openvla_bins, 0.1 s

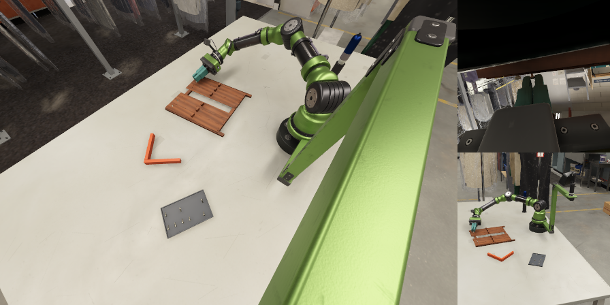R -161 -372 757, -74 68 2, 62 69 -38, 6. Camera 528, 0 -48 -88

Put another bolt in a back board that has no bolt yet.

128 129 129 128 128 128 0
